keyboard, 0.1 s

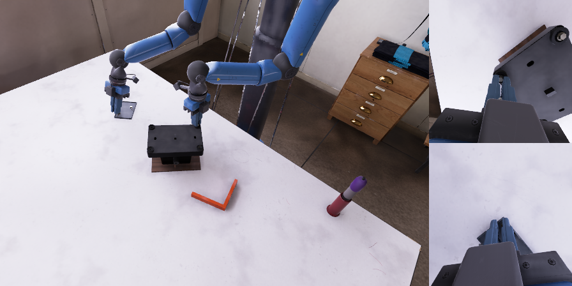R -366 791 857, -17 94 -30, -86 0 50, 9. L -9 712 733, 1 100 -1, -67 0 -74, 8. Base. Camera 835, 7 75 66, 100 -9 0

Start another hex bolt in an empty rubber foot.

L> a1 s1 q6 x8
